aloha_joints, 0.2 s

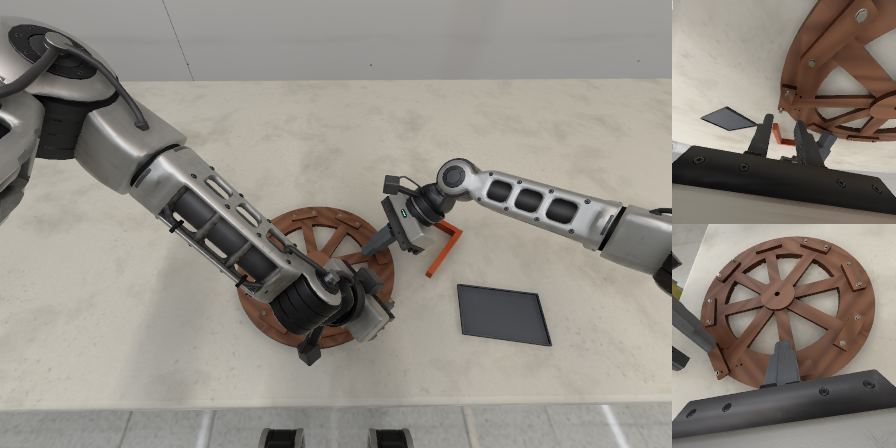R joints 53 36 -78 80 105 -58 -77, 431 -65 40, -16 65 -74, 97 23 0, 0. L joints 88 6 -133 117 17 -47 99, 319 -70 63, 34 -49 -80, 81 59 -2, 30. Torso joints 437. Base. Head 0 53. Camera 114 0 541, 60 0 -80, 0 -100 0
[1.544, 0.096, -2.324, 2.043, 0.301, -0.822, 1.722, 0.27, 0.926, 0.622, -1.370, 1.388, 1.832, -1.013, -1.345, 0.00, 0.437, 0.000, 0.000, 0.000, 0.001, 0.926]

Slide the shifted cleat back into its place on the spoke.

[1.513, 0.077, -2.299, 2.016, 0.367, -0.859, 1.676, 0.27, 0.923, 0.620, -1.371, 1.384, 1.832, -1.012, -1.348, 0.00, 0.437, 0.000, 0.000, 0.000, 0.000, 0.925]
